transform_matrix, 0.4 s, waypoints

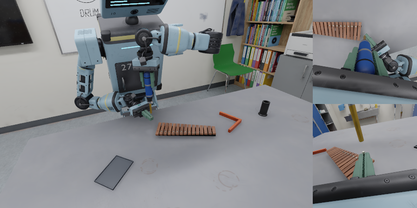R 338 -13 89, 93 34 -14, 34 -94 0, 2. L 354 -12 288, 0 0 -100, -57 -82 0, 34. Base. Camera 1058 -186 585, -84 25 -49, 32 95 -7
right matrix: 0.130 0.339 0.932 0.338 0.043 -0.941 0.336 -0.013 0.991 -0.004 -0.137 0.089; gripper: 0.002
left matrix: 0.822 -0.569 -0.004 0.354 -0.569 -0.822 0.003 -0.012 -0.005 0.000 -1.000 0.288; gripper: 0.034
base: 0.000 0.000 0.000

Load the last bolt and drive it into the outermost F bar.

right matrix: 0.130 0.339 0.932 0.338 0.044 -0.941 0.336 -0.013 0.991 -0.003 -0.137 0.089; gripper: 0.000
left matrix: 0.822 -0.569 -0.005 0.351 -0.569 -0.822 0.001 -0.012 -0.005 0.002 -1.000 0.278; gripper: 0.020
base: -0.001 0.000 0.000
